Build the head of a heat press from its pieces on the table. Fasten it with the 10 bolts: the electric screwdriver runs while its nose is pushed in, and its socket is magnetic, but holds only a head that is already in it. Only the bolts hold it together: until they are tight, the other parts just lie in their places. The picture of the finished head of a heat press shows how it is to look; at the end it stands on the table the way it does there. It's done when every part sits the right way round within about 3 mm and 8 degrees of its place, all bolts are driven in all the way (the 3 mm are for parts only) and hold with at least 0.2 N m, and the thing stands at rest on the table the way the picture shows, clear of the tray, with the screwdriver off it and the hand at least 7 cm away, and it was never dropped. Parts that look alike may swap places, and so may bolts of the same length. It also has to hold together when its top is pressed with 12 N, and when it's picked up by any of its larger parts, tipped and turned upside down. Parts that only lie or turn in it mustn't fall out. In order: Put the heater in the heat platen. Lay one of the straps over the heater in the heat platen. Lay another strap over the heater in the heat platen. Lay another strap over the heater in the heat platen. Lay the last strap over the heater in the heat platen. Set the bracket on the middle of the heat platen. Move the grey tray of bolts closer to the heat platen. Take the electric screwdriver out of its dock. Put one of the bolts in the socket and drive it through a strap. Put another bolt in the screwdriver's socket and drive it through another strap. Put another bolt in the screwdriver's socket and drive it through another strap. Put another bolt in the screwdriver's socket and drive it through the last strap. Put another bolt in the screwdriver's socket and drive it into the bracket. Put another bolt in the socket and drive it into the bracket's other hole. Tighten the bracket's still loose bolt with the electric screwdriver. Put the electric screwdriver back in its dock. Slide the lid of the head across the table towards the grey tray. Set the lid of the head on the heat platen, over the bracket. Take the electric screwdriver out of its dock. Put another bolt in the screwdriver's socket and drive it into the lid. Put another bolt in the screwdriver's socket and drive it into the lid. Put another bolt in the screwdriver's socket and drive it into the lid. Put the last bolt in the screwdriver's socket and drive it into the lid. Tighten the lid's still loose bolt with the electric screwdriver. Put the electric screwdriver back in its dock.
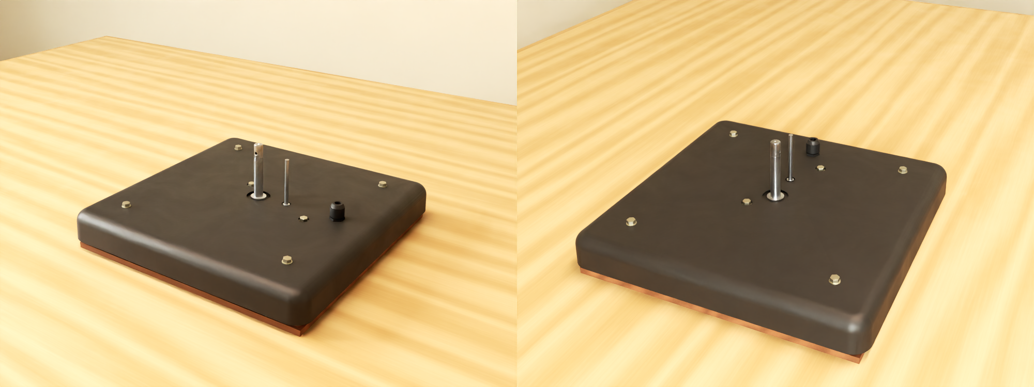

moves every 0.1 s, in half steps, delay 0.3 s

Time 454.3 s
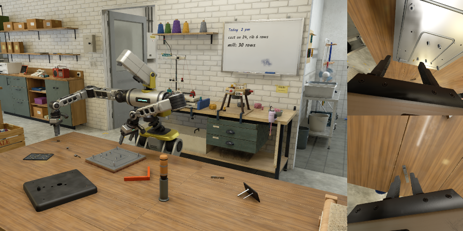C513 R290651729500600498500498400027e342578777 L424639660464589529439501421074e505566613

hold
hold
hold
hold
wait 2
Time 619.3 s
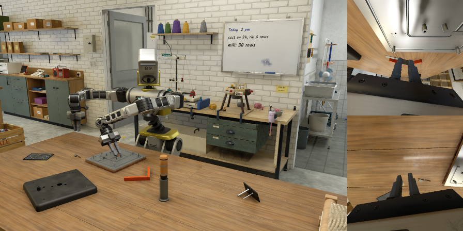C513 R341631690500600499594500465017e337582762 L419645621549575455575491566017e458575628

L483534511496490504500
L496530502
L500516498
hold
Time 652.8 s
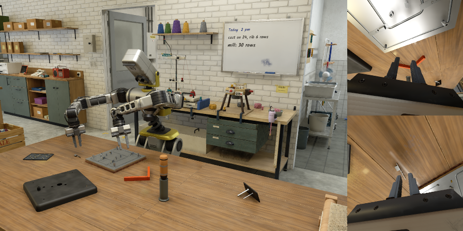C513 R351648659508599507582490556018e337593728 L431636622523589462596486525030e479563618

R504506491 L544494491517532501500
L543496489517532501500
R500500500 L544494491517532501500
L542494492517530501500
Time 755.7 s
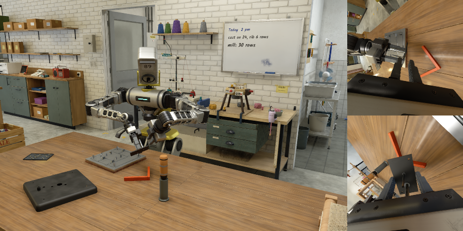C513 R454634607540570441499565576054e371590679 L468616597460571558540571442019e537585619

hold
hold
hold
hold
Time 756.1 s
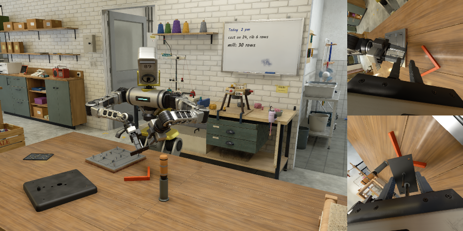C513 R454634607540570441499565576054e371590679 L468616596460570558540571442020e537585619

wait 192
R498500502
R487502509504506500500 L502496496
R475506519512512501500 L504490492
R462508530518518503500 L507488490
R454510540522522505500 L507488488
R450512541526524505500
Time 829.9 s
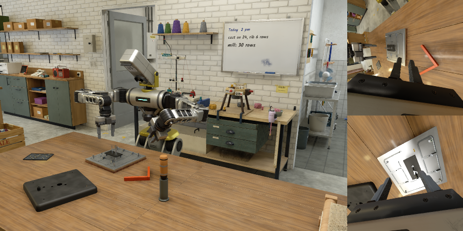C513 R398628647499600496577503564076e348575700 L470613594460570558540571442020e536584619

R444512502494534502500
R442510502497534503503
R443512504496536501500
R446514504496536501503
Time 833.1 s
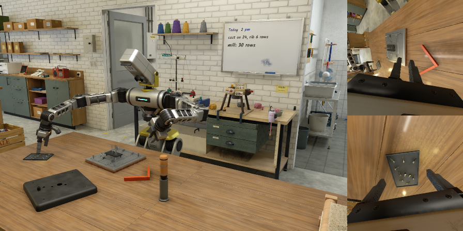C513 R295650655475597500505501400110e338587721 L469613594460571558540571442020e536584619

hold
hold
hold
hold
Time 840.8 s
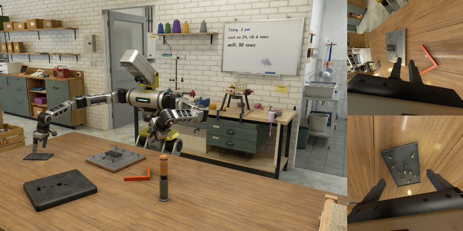C513 R291654655474597501496500400110e339587717 L470613594460571558540571442020e536584618

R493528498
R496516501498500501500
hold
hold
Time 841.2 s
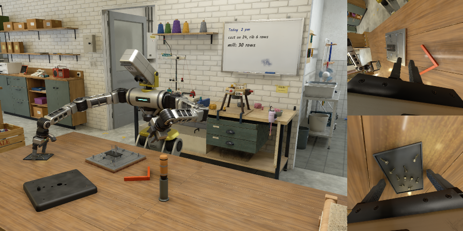C513 R289662655474597501496500400110e341591714 L469613594460571558540571442020e536584619

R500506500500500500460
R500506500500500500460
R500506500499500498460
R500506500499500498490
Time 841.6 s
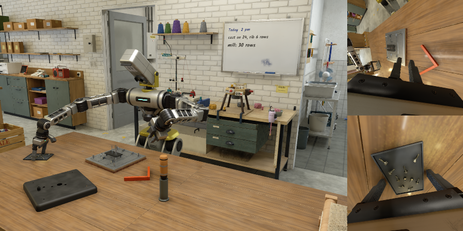C513 R289663655474596501496500400110e341592714 L470613594460571558540571442020e536584619

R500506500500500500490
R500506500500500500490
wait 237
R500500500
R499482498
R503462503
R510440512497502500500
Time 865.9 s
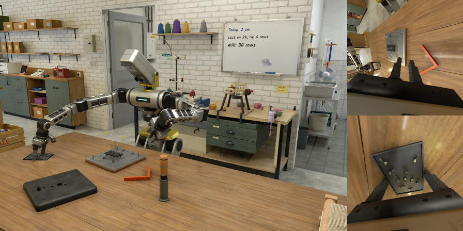C513 R289663655474596501496500400096e341592713 L470613594460571558540571442020e536584619

R524434532
R543458555500502500500
R560484572500504500500
R568496578500504500500
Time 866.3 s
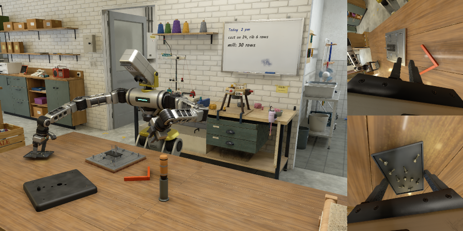C513 R290657656474597501496500400096e339589718 L469613594460570558540571442020e536584619

R568496578
R569496576500504500500
R567496577
R568496578502504499500
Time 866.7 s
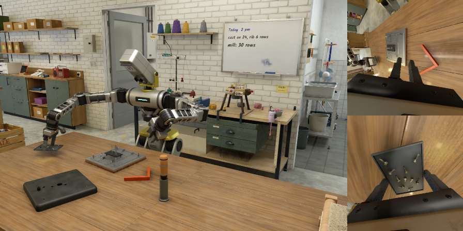C513 R302652671474597501494499400096e335585739 L469613594460570559540571442020e536584619

R568496578502504499500
R567496577500504500500
R562498574
R551504564500502500500
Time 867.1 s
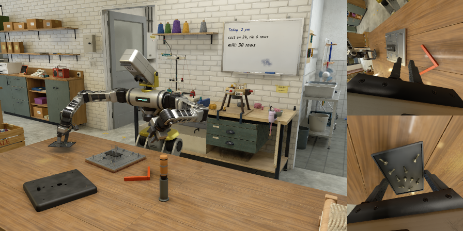C513 R317653688474597502491499400096e336584757 L469613594460570559540571442020e536584619

R537514547
R518524524503502500500
R505524506
R502512499500500500500
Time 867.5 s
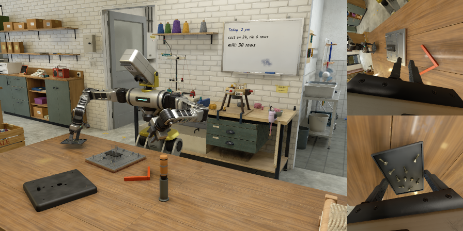C513 R329653702474597502489499401096e340582772 L469613594460570558540571442020e536584619

hold
hold
hold
hold
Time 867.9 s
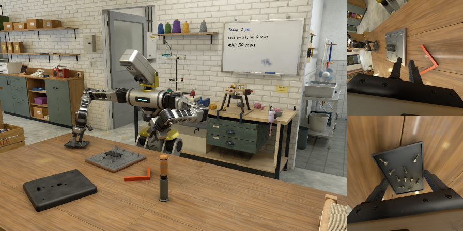C513 R332659707474597503488500401096e341583773 L469613594460571558540571442020e536584619

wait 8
R501500502
R501506502
R500510500
R500514497500500500514
R502510499
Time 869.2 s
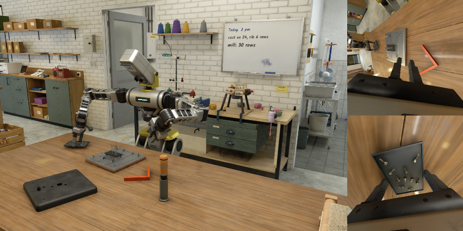C513 R332660707474597503488500401096e341583773 L469613594460571558540571442020e536584619

hold
hold
hold
hold
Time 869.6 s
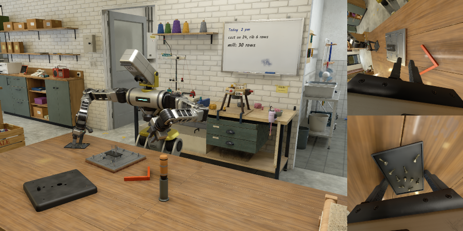C513 R332663707474597503488500401096e340583772 L469613594460571558540571442020e536584619

hold
hold
hold
hold
hold
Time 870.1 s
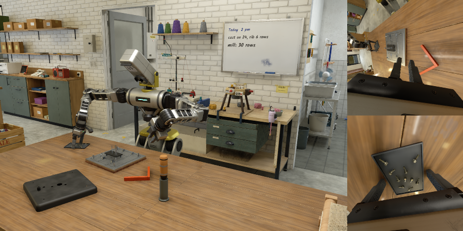C513 R332663707474597503488500401110e340583772 L470613594460571558540571442020e536584619

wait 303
R500490500
R498474501
R502454496
R511436488
R525434474
R542448454
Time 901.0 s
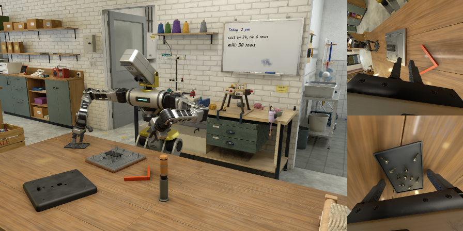C513 R332661707474597503488500401110e341583773 L469613594460571558540571442020e536584619

R555460441e475498432
R558462438
R559460440
R561458439e484494409
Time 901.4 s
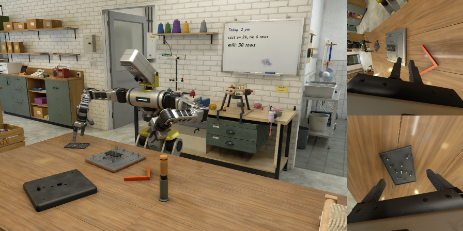C513 R338647701474597503488500401110e339582769 L470613594460571558540571442020e536584619

R561458439
R556460442
R545468451
R533478465
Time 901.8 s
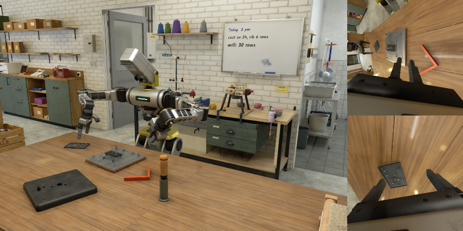C513 R351638687474597503488500401110e335581751 L469613594460571558540571442020e536583619

R520488480
hold
hold
hold
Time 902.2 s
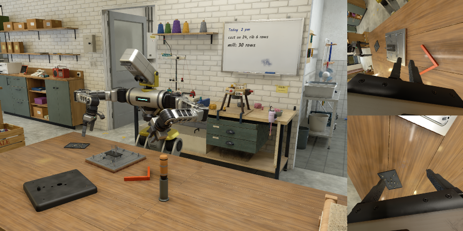C513 R361631677474597503488500401110e335579734 L470613594460571558540571442020e536583619

hold
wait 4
B500500498
R497500503500502500500 L494500500 B498500493
R495500510500504500500 L486500499500502500500 B496500485
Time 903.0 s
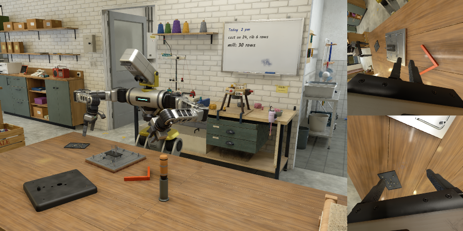C513 R362630676475597503488500401110e335579733 L470613594460571558540571442020e536583619

R493500519500504500500 L477498501500506500500 B494500477
R489500523500506500500 L470500502500508500500 B492500470
R489500524500506500500 L469500501499506499500 B490500463
R492500524500506500500 L470500504499506499500 B488501456
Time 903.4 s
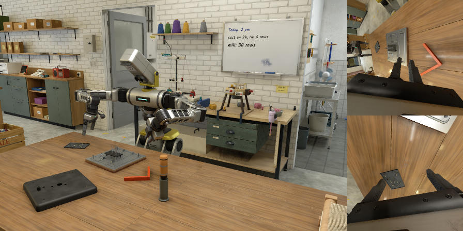C513 R361630681475597504483500401110e335579738 L464613595462570560537571440020e532583617

R495500526500506500500 L472500503500506500500 B486501449
R494500524500506500500 L472500504500506500500 B485501443
R495500522500506500500 L474500507500506500500 B484501438
R497500520500506500500 L477500507500506500500 B483501434
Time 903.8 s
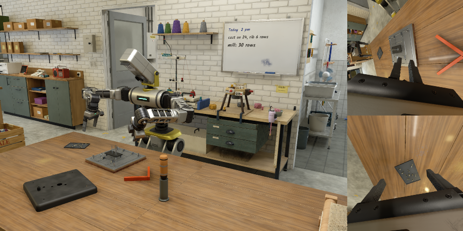C513 R357630700476597508469500405110e340579761 L447613600472571565528571435020e515583612

R499500519 L483500508 B481501430
R500500516500504500500 L483500508500502500500 B480501426
R501500514500504500500 L484500509500504500500 B480501423
R501500512500504500500 L488500508 B480502420
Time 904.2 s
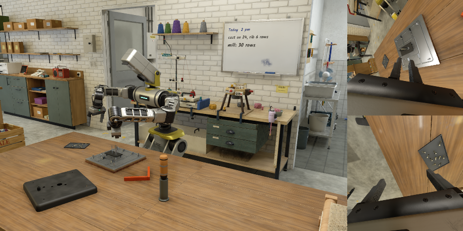C513 R359630736478597514445500416110e355580795 L419613615491571570510571430020e490584610

R501500509 L492500505499502502500 B479502419
R502498507 L495498503 B478502419
L497498503 B479501419
L500500502500500500500 B479501420
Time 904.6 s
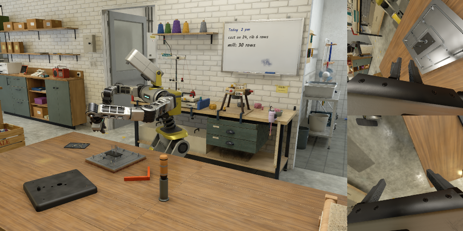C513 R371630771483597519425499434110e382580828 L396613639510570570491571430020e464584616

B479502422
R500500496 L504500494 B480502424
R498500492 L506500490500498500500 B481501427
R493500492502498500500 L503502490 B482501431
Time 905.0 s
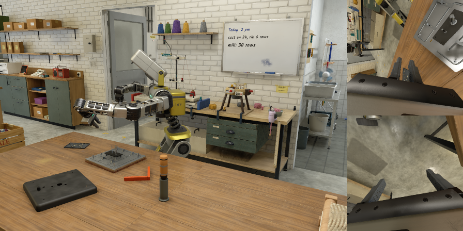C513 R391630800488597522411499455110e417580854 L382613666527571566473571435020e442583627

R493500491502496500500 L505500489500496500500 B483501436
R490500488500496500500 L507500484 B485501441
R489500486500496500500 L508500482500496500500 B486501446
R486500487500496500500 L507500479500494500500 B487501452
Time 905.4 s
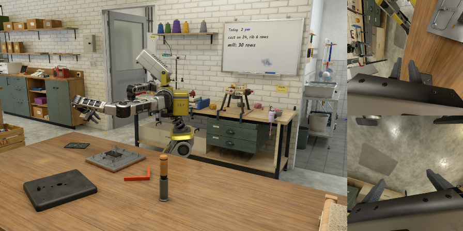C513 R414630820493597525403500475110e451580867 L377613690540571558460571442020e426584640

R486500488500496500500e481492493 L507500477500494500500 B489500459
R484500485500494500500 L508500476500494500500 B491500466
R481500484500494500500 L507502474500494500500 B493500473
R480500483500494500500 L507500471500494500500 B495500481
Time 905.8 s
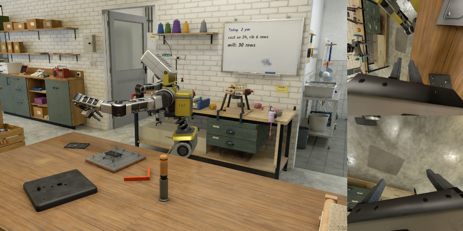C513 R430630829496597526401499488110e475580870 L377613705547571553453571447020e419584649

R479500483500494500500 L509500470500494500500 B497500489
R479500483500492500500 L508500470500494500500 B498500497
R477500480500492500500 L508500465500492500500 B492500509
R473500475500490500500 L514500458500490500500 B479500524
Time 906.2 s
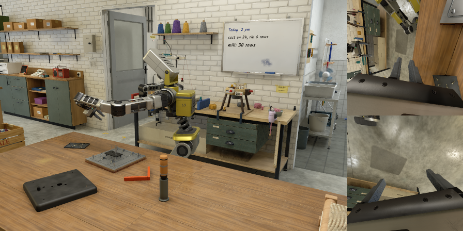C513 R435630830497597526400500491110e485579870 L379613708548571552452571448020e418584650

R470498468500488500500 L520498447502488499500 B464499540
R468496461501488502500 L525498441503488501500 B453498552
R473498463501488502500 L525500449500490500500 B445497560
R480500471500490500500 L521498461500492500500 B442496564
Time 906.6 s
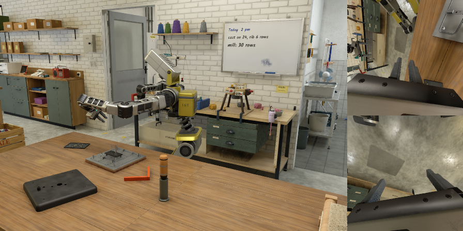C513 R432630820495597525402500479110e479579866 L390613692542571557458571443020e430584640

R488500480 L516498477500494500500 B442496564
R496500491498498500500 L506500492 B447497559
R501500504498500500500 L495500505500502500500 B455498551
R507502519500504500500 L482500518500506500500 B466499539
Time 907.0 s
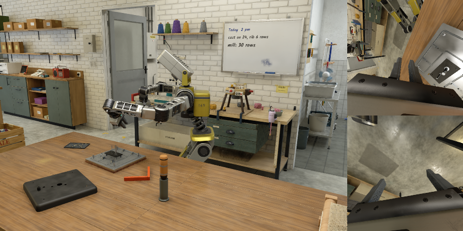C513 R437630795489597524410500456110e472579848 L426613661528570565472571435020e482583617

R511502533500508500500 L471500533498508500500 B479499524
R513502543500512500500 L463502541498510498500e451498519 B494499510
R512502541500512500500e530494535 L464502540500510498500 B508500508
R507502522 L479502521e474498511 B522501517
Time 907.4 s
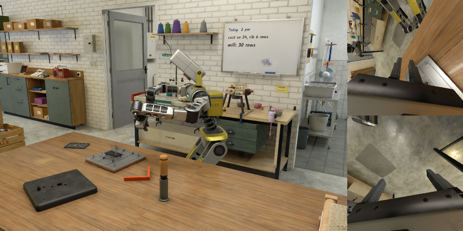C513 R450630780485597521418500443110e477579838 L460613646517570569482571432020e522584611

R498502494500498500500e498496498 L502504494 B534501530
R487502476500494498500 L517504478500494500500 B545502540
R486498472500492498500 L524498476500492500500 B553502547
R491500476502492500500 L525502479500492500500 B558503552
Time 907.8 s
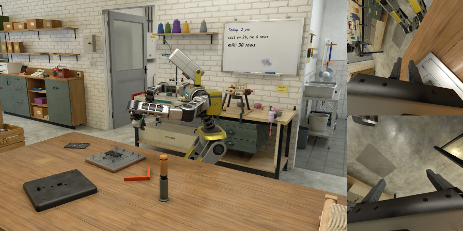C513 R446630782485597521417499444110e475579841 L455613647518571568482571431020e516582613

R493500481500494500500 L519500485500494500500 B560503554
R495500487 L513500491 B558503553
R499500496 B554503549
R503500505 L495500503500502500500 B547502543
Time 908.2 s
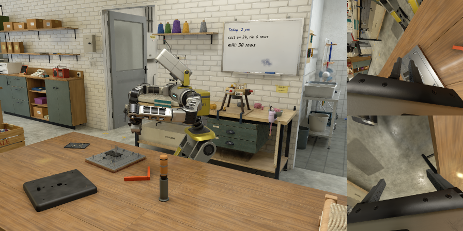C513 R419630758482597518428500430110e437579820 L451613628505571570494570429020e519582603

R505500514500504500500 L486500507500504500500 B537501534
R504500524499506502500 L476498512500506500500 B525501523
R505498533499508502500 L469498518500508500500 B511500510
R506498535500510500500 L465498518500510500500
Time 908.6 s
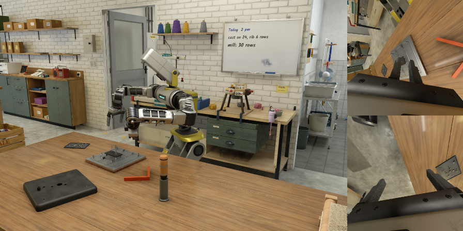C513 R392630729479597515441500419110e401579795 L446613606493571570507571430020e517582595

R504498533500508500500 L469498519500508500500
R501500521500506500500 L479500512500504500500
L491502503500502500500
L498500499
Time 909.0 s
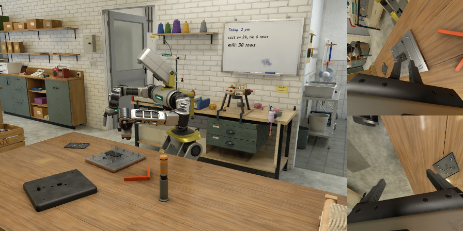C513 R388630731480597515438500421110e394579794 L438613606496571571504571430020e508583593

hold
R500500500
hold
hold
hold
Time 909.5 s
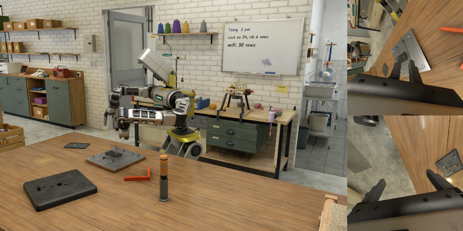C513 R389630733480597516437500422110e396579796 L436613607497571571503571429020e505583593

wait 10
E509499
E534494
E568488
E598482
E616478
E616478
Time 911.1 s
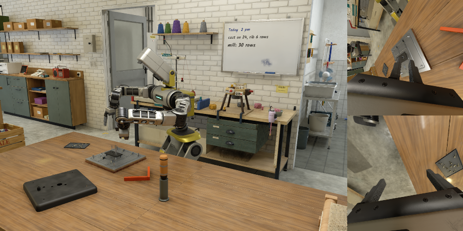C513 R388630733480597516437500422110e396579796 L436613607497571571503571429020e505583593

E599481
E566488
hold
hold
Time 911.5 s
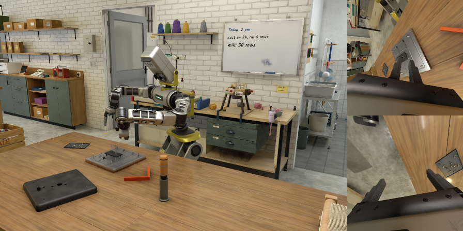C513 R388630733480597516437500422110e396579796 L436613607497571571503571429020e505583593

hold
hold
hold
hold
